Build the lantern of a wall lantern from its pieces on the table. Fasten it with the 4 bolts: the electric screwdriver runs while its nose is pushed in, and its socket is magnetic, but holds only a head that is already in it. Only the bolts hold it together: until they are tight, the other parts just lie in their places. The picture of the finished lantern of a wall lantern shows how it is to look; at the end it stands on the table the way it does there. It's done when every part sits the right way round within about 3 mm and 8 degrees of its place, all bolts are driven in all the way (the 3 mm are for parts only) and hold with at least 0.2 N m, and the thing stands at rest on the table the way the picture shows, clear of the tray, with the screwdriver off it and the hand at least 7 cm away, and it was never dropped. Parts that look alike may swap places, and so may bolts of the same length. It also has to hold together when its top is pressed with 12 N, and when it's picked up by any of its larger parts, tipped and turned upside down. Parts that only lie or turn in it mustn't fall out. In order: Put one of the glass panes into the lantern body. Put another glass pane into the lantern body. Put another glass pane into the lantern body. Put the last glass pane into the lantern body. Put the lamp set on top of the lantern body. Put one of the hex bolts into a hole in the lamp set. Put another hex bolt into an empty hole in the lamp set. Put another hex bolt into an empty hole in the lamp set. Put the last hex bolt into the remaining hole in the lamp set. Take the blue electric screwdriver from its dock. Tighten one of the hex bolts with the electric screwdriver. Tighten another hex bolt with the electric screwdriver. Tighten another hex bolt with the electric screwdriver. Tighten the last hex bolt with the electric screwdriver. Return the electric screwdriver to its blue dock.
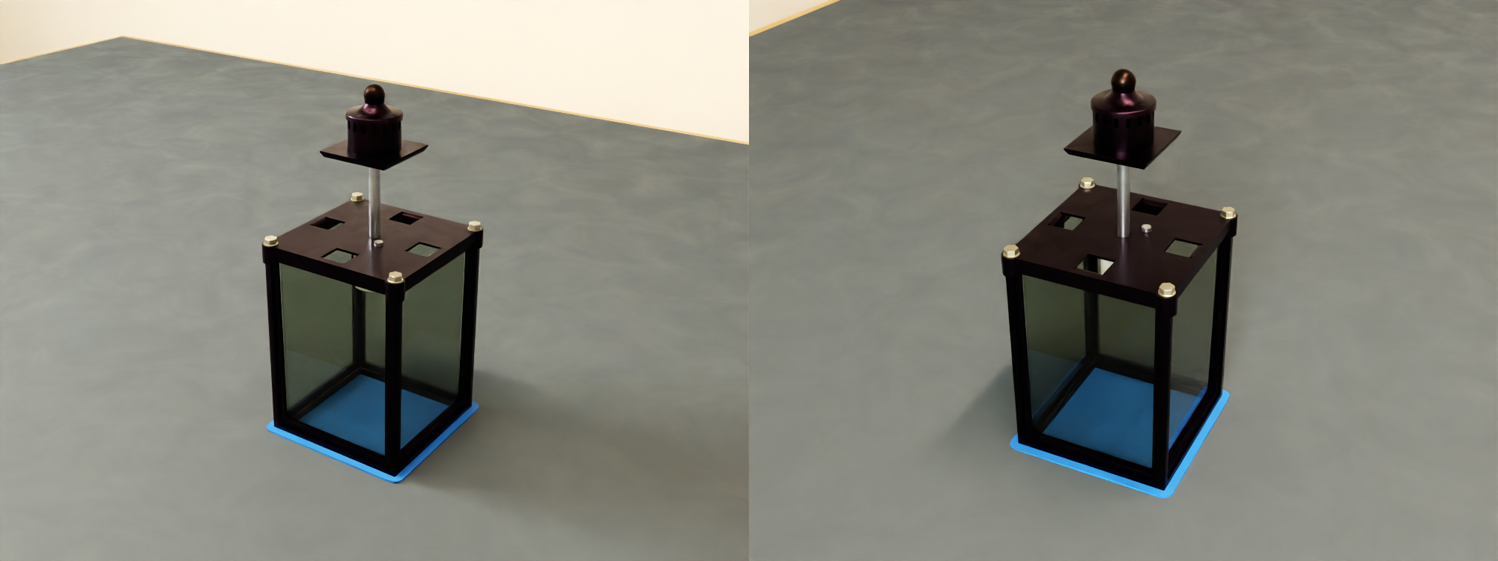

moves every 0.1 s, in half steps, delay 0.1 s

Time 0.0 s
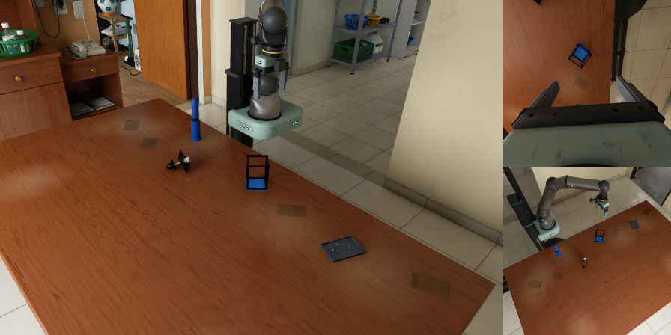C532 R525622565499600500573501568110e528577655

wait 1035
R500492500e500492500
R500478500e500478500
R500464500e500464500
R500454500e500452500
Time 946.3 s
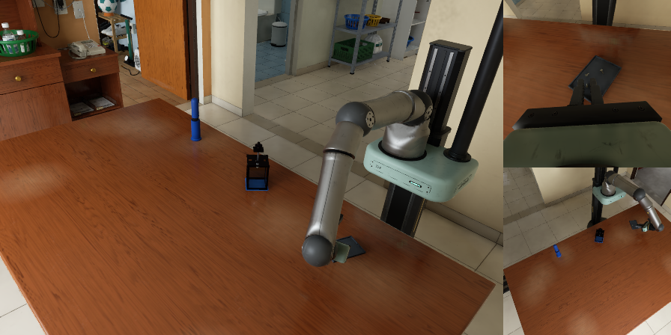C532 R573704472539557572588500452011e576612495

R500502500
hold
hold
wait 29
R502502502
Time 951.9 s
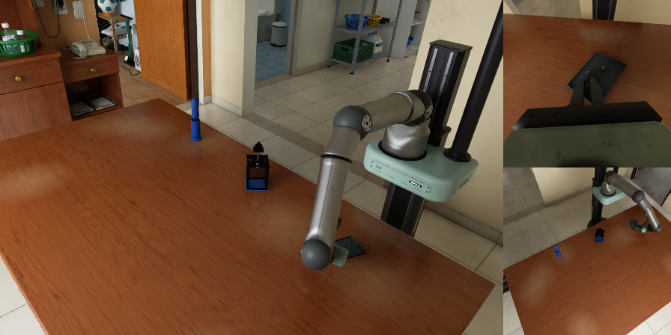C532 R573707473539557572588500452011e575614496

hold
hold
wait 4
R500500500500500500489
hold
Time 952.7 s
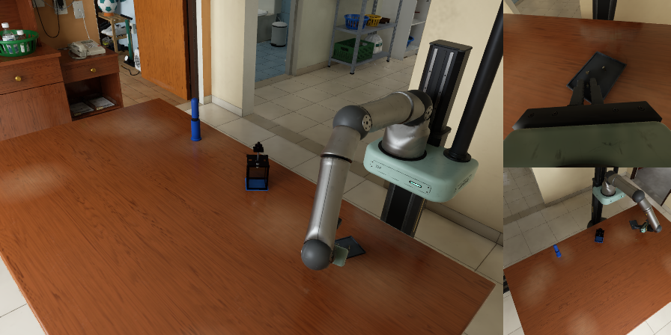C532 R573707473539557572588500452006e575614496

hold
hold
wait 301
R500486500
R502468500
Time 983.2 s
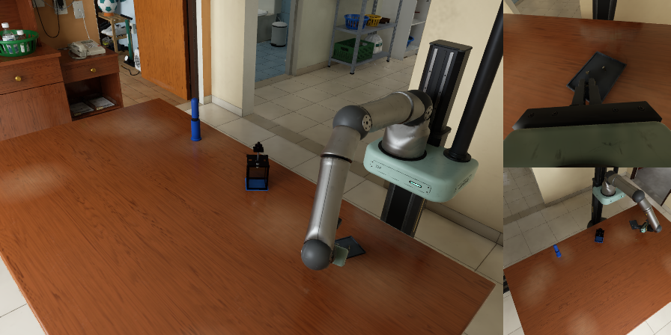C532 R573706473539557572588500452006e575613496

R499450504498500500500
R496440507496500501500
R493426513491500502500
R492416517489498502500
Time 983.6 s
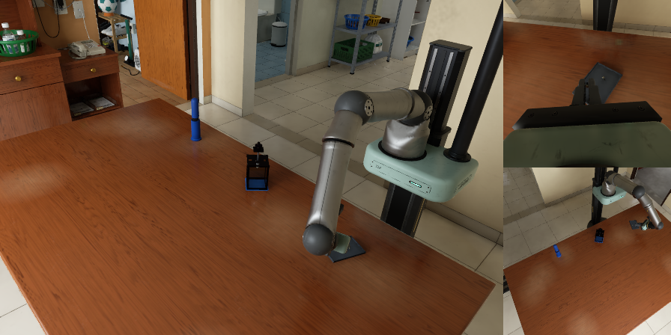C532 R572690475538561570588499452006e576600500

R490410520487498501500
R489408522487500501500e505414554
R486408526487500501500
R486412528487498501500
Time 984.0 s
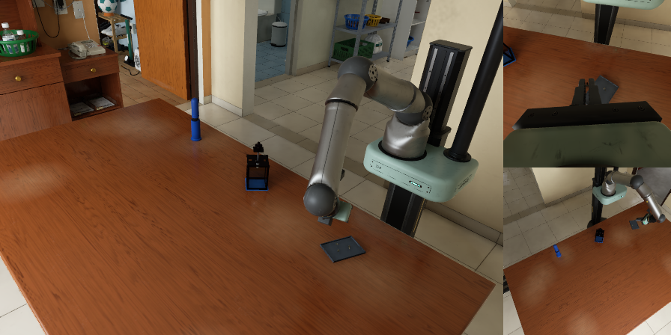C532 R570672480537567564588496453006e577580512

R486414530485498503500
R485414534485498503500
R484414538485498503500
R484418539485498503500
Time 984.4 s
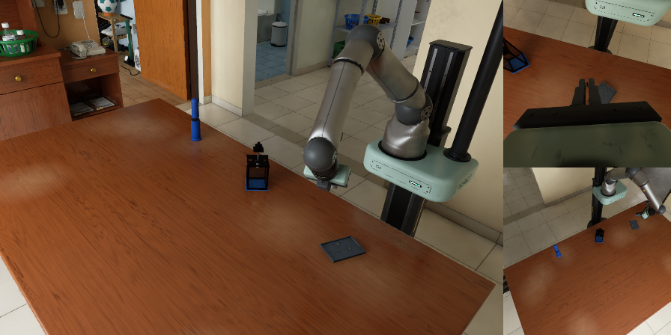C532 R566651488533577555589493456006e584563525

R480422545483496505500
R475426550483496505500e539444569
R474430556483498505500
R471434561481498504500
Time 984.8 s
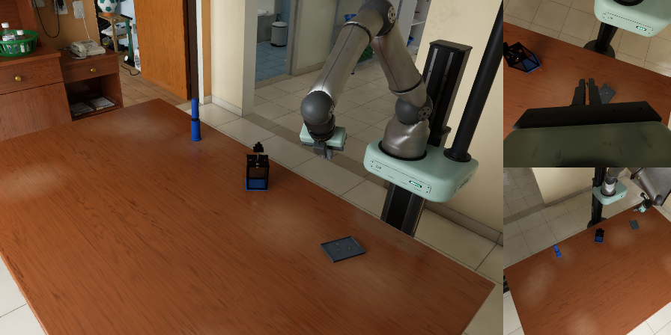C532 R561635500529585544591490459006e593550540

R468440567478496506500
R464448572478494506500
R462458576478494508500
R461466580478496508500
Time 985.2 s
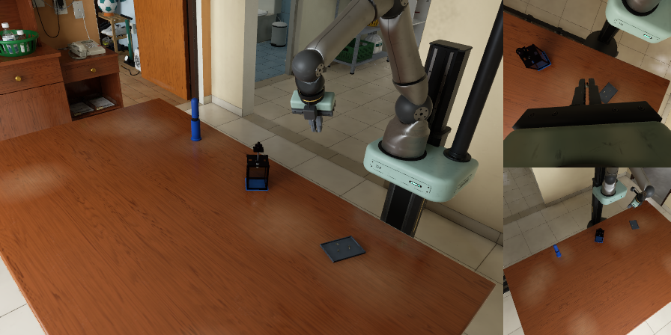C532 R553624517523593530593488465006e605541552

R460480582478496508500
R458496581478494510500
R458508581478494510500
R460518582476494509500
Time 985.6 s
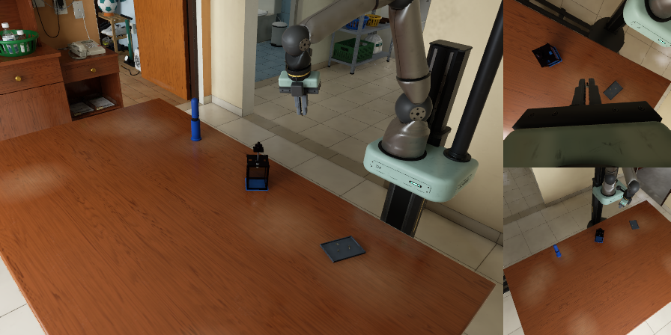C532 R544623535516598513595488471006e613538560

R461532580475494511500
R464544576477496512500
R465554568480496510500
R468562563480494510500
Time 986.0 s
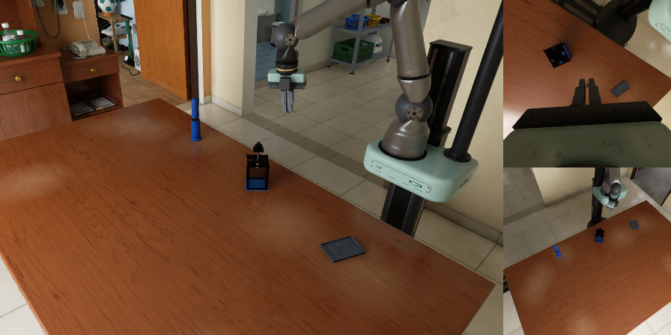C532 R537632549509600498597491476006e612538567

R472568557479494512500e474514546
R474576554479496512500
R476580548481496510500
R477584542483496511500
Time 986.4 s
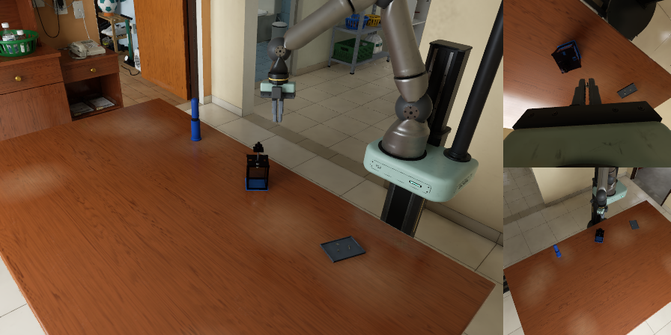C532 R531648562502599483598495481006e605542577

R482584535484496509500
R485584532484496509500
R487580524486496509500
R492572519490498508500
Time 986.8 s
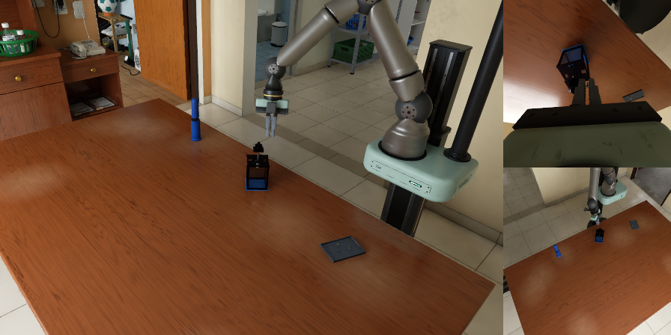C532 R527669569495595470599500485006e596551590

R494560511
R497550504498500502500
R498538500
R500524502
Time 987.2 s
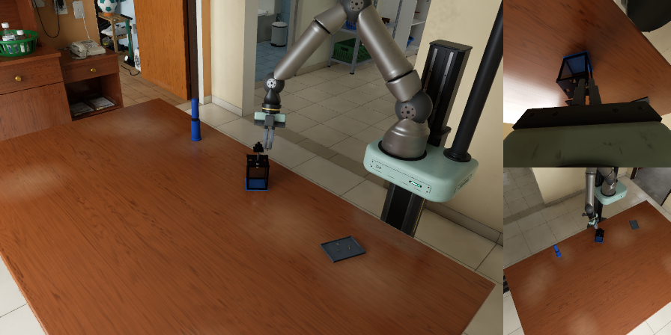C532 R527678570494595468599501485006e590557596

R502512500
hold
R500500500
hold
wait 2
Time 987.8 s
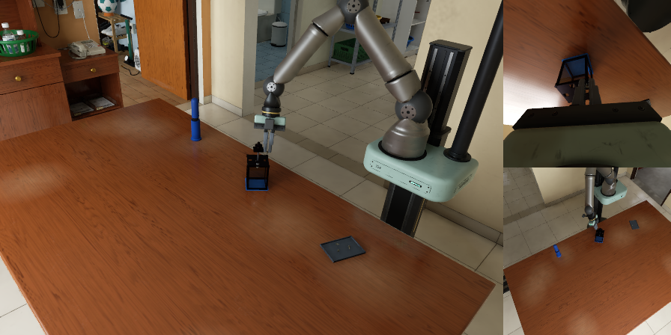C532 R527680570494595469599501485006e590558596

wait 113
R502502502
R502504502
R502504502
hold
hold
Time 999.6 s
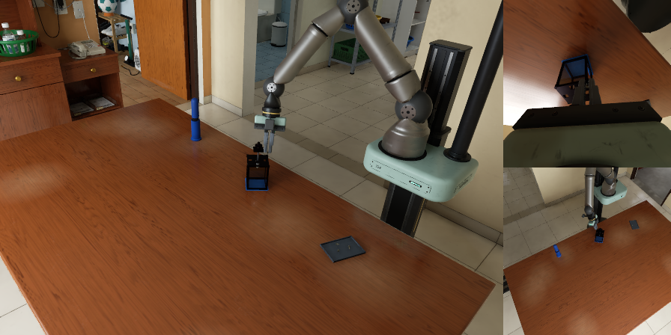C532 R527681571494595469599501485006e589558596

hold
hold
hold
hold
hold
hold
hold
hold
hold
hold
hold
hold
hold
hold
hold
hold
hold
hold
hold
hold
hold
hold
hold
hold
hold
hold
hold
R498500498
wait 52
R500502500
R500508500
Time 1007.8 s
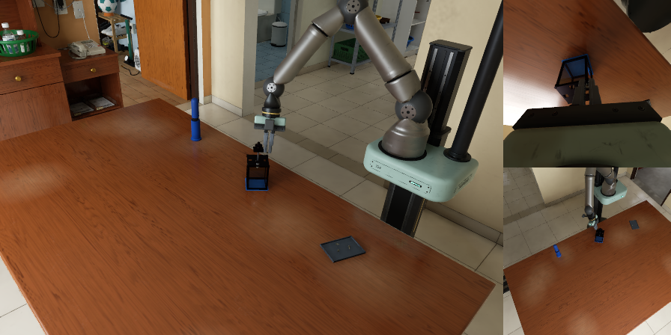C532 R527681570494595469599501485006e589559596

R500512500e502514502
R500510500
hold
R500500500
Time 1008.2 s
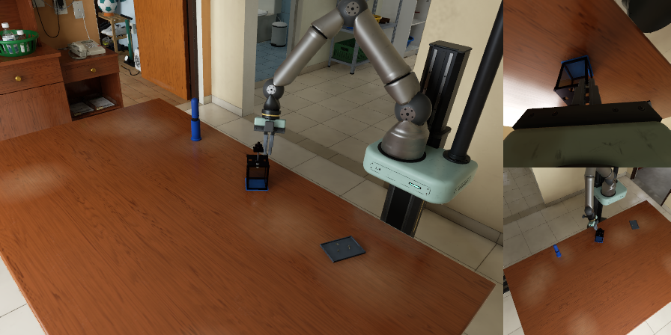C532 R527683570494595469599501485006e589560597

hold
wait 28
R500500500500500500514
R500500500500500500508
hold
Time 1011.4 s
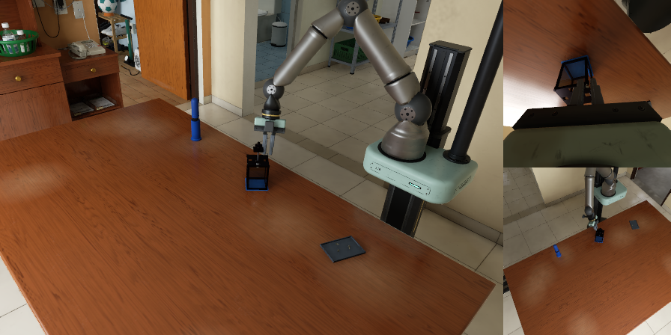C532 R527683570494595469599501485015e589560597

hold
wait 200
R502492502
R502478509
R500458510502500498505
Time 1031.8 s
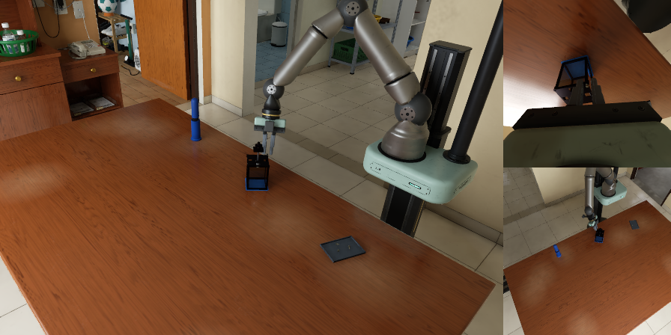C532 R527681571494595469599501485014e591559597

R496438507507500497500
R492422498513502497500
R488408489520502494497
R481406475524502493500
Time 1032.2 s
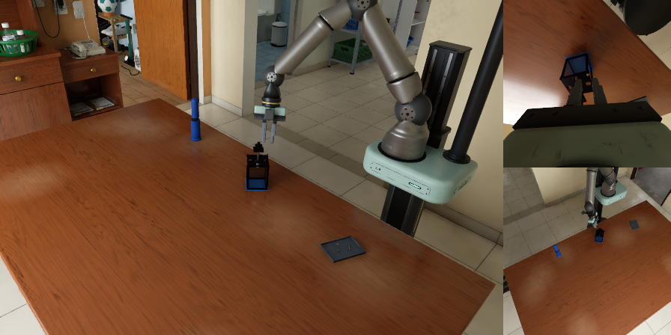C532 R526666572496597476599500484018e597551586

R477412463526502491500
R478422450526502491500
R478430438528502492500
R483440427528502492500
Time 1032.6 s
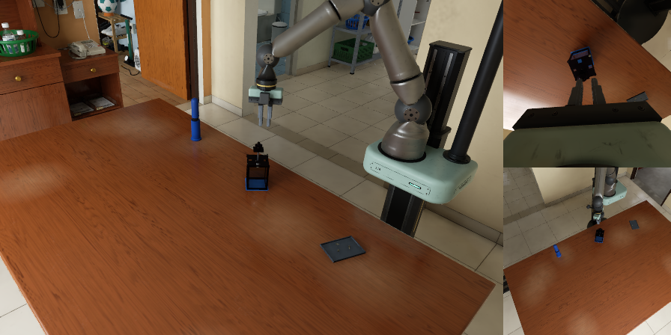C532 R521646560502600498598497482016e598547572

R489452418526502493500
R496466411524502493500
R503480407524502493500
R510490406524502495500
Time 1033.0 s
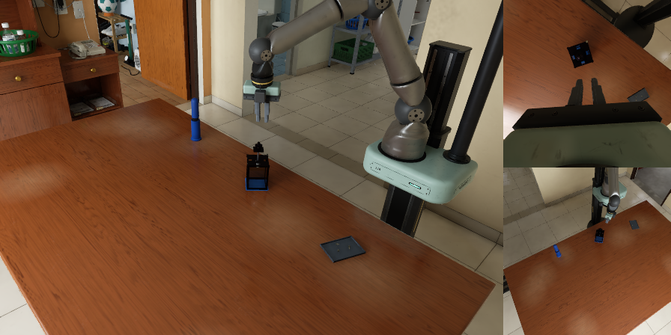C532 R519637541508598517598496479016e594549560

R517496408524502495500
R525502409522502494500
R531512409519502496500
R540520408519502496500
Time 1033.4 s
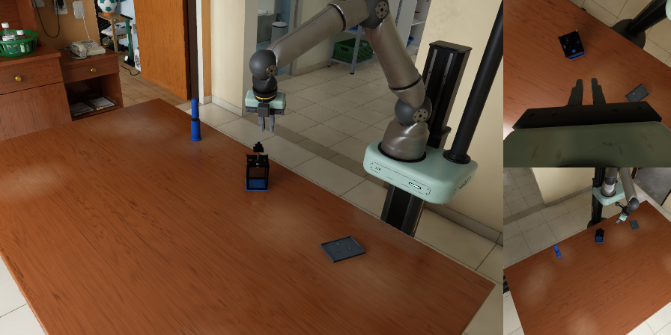C532 R525638520512594533597496477016e589553547

R546526409519502496500
R548530416519502496500e481530443
R551534425519502496500
R554540430517500495500
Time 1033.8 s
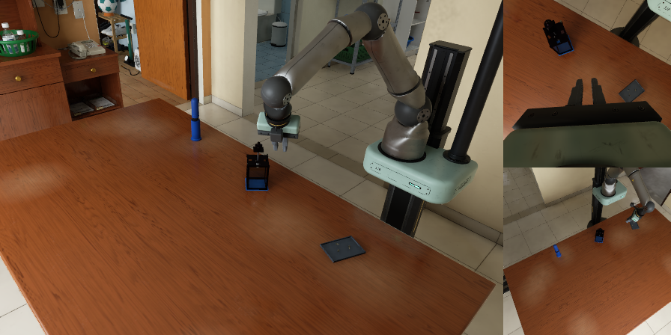C532 R534644503515588545597497475016e586559534

R557548432517500495500
R558552439517502495500
R558554439517502495500
R561558443517502497500
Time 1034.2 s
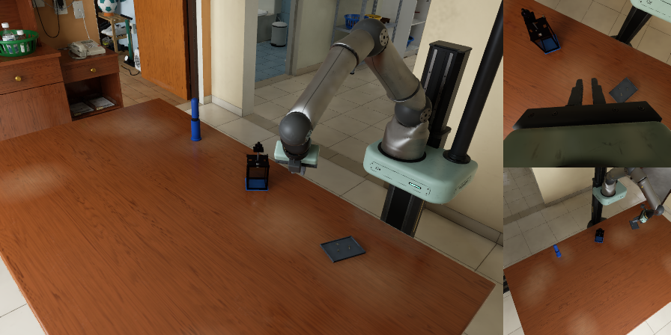C532 R548656487518579558596497474016e584568519

R564564450517500497500
R558568455517500495500
R554572458515502497500
R553576464515502497500
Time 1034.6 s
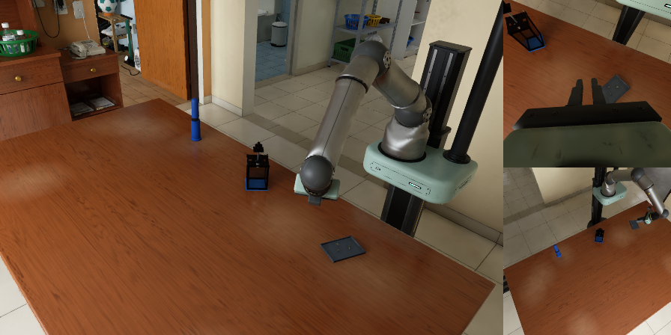C532 R560669478520571567596498473016e584580505

R552580468515500497500
R548584473515500497500e499578449
R548586477515502497500
R542580484513502497500
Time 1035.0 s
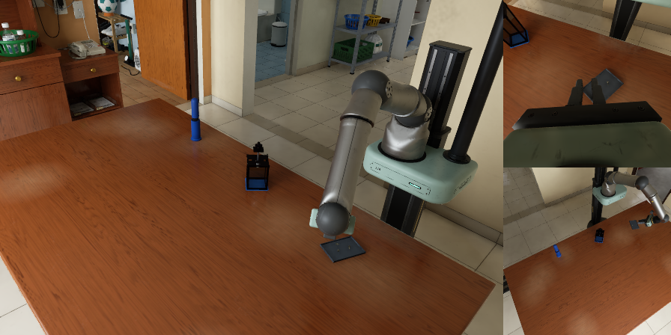C532 R572690470523561576596500472016e584597493

R532570494511500498500
R517558506506500499500
R508546512
R501530513
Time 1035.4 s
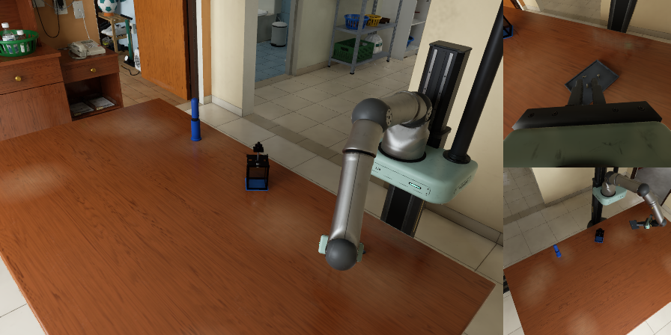C532 R577702470523556579596500471016e585608489

R501514506
R500502502
hold
hold
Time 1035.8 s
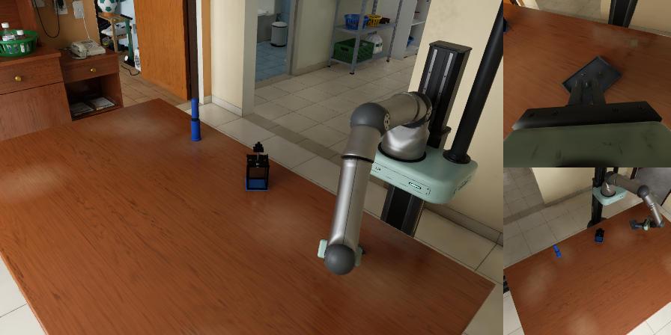C532 R577705472523557579596500471016e585609489

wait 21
R500502500
R499504504
R499508506
R499510506
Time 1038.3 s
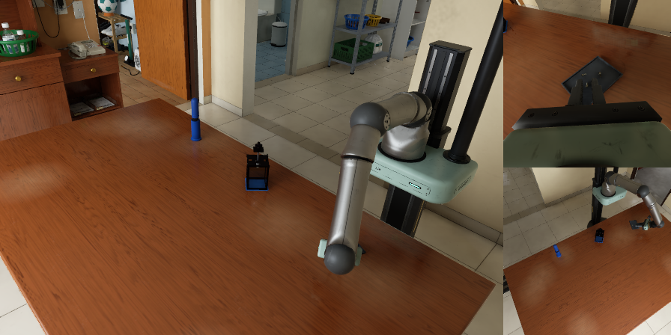C532 R577705472523557579596500471016e585609489

R501510504
R501510504
R501508504
hold
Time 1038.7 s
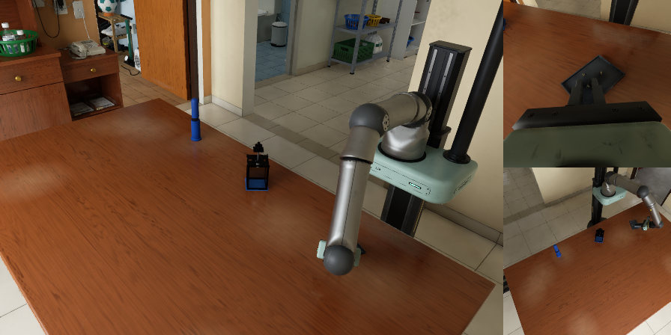C532 R577707473523557579596500471016e584610489

R500500500
hold
hold
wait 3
R500500498500500500484
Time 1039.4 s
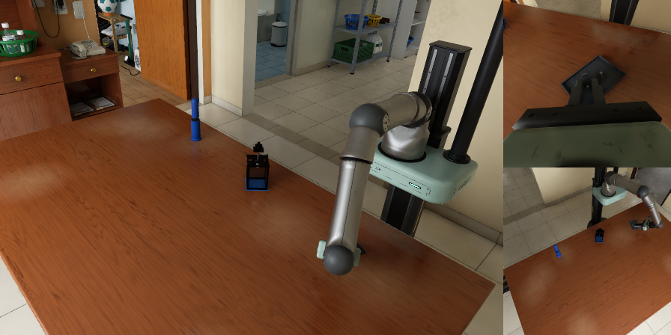C532 R577707473523557579596500471016e584610489

hold
R500500500
hold
hold
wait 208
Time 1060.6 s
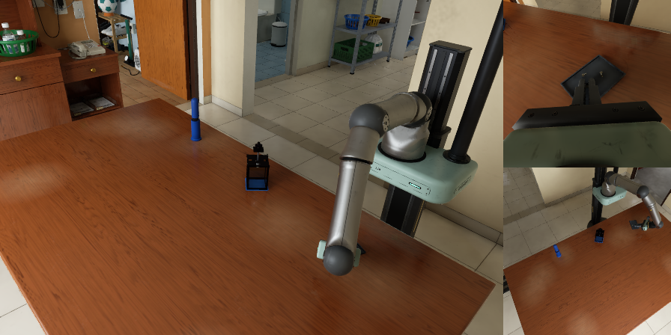C532 R577707473523557579596500471006e584610489

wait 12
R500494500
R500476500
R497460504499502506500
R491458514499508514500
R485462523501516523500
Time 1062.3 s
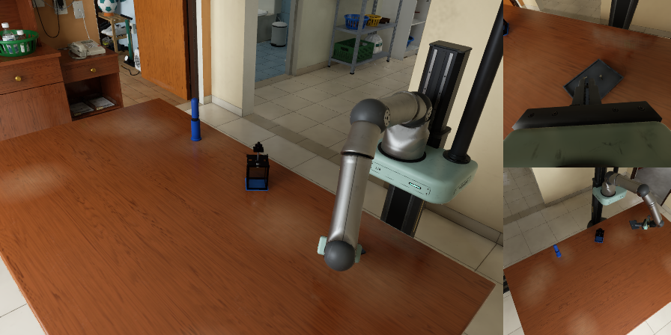C532 R577701474523558578595503470006e585602491

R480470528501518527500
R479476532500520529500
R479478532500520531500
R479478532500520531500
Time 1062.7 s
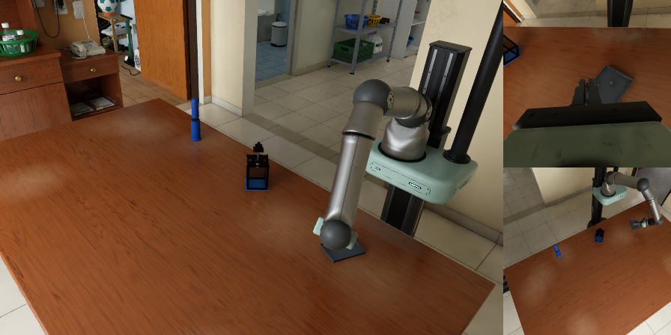C532 R572695481521562575587523457007e586591495

R479480532500522529500
R477480534500522529500
R477482534500522529500
R478482534500522529500
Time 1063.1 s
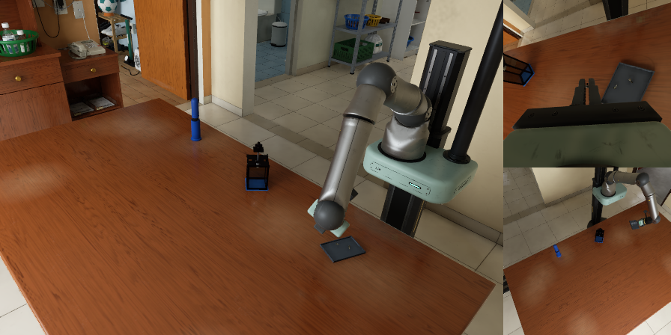C532 R567690488519567572572541443006e588582500

R478484534498522528500
R478484534498522528500
R477482534498524528500
R477482534499524526500
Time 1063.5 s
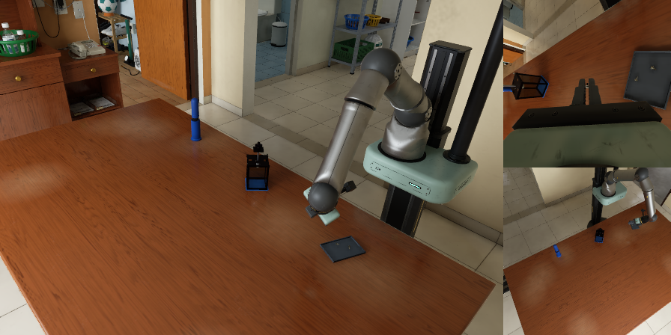C532 R562687496516571568550554432006e590575504

R476482536497524526500
R476484536497524526500
R478486536497524526500
R476488536497526526500
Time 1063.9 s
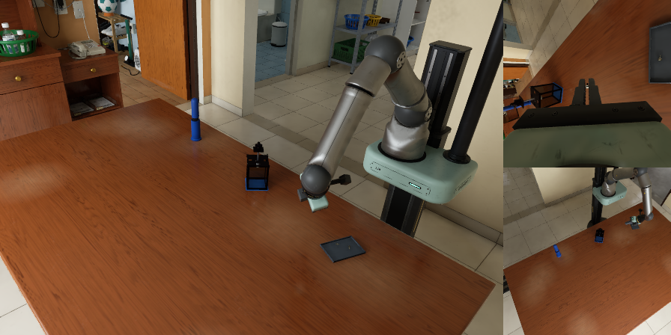C532 R556683505513577563521560423006e593568509

R474488535497526526500e503478523
R474488535497526524500
R476488538497526524500
R476488536497526524500
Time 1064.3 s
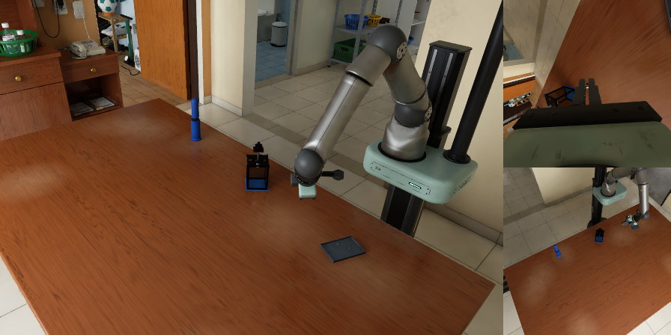C532 R550680513510581558493559420006e594564513

R478488536495526523500
R478490534495528523500
R477492534495528523500
R474492535495528523500
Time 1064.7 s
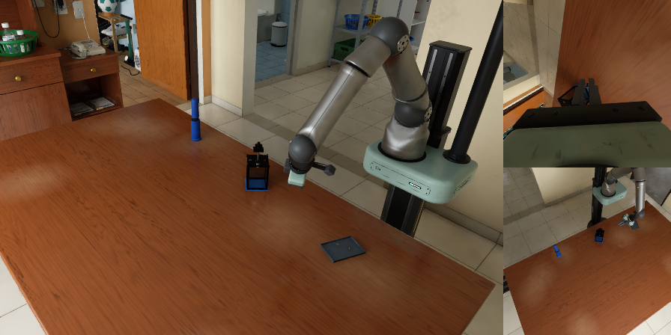C532 R545678520508584554469554421006e595560517

R474490535494528521500
R477492534494528521500
R477494534494528521500
R477492534494528521500
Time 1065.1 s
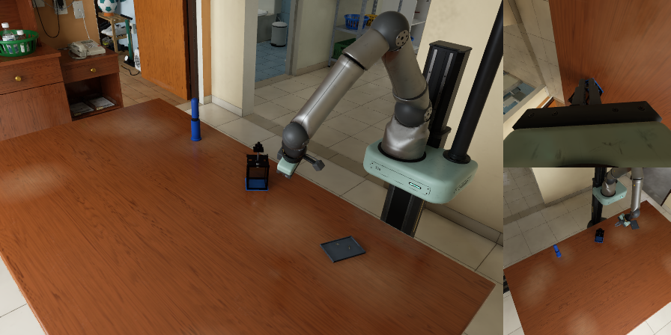C532 R539676529504588548442541430006e596558521

R478492536494530519500
R478494536494530519500
R478494536492530519500
R478492534492528519500
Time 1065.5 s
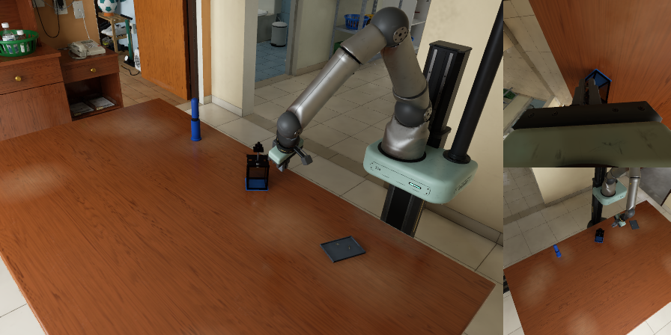C532 R534674537502591542422527444006e596556524

R479492532492530519500
R481494533492530519500
R481494533492530517500
R479496530492530517500
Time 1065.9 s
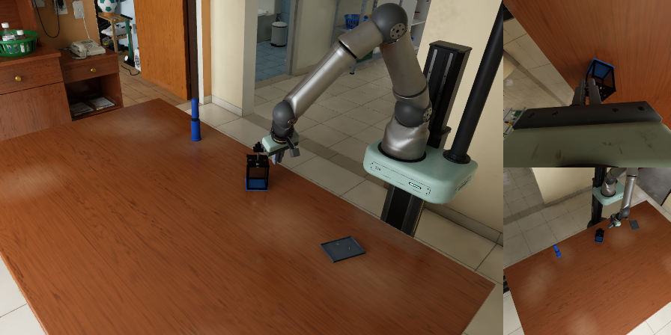C532 R530672545498593537408513463006e596554527

R479502530490530516500
R482512527491526514500
R489528514496516509500
R497538504
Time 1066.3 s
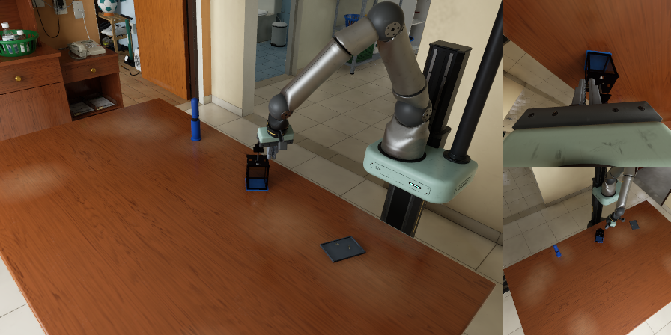C532 R526674551495595532402502480006e593555529

R500534500
R500522500498500500500
R500512500
hold
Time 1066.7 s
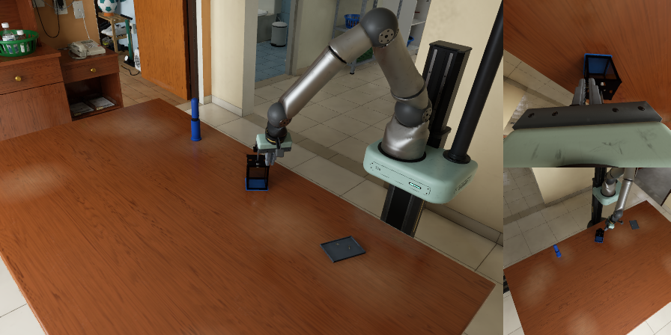C532 R526680551495595532402501481006e590558527

hold
hold
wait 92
R498500502
hold
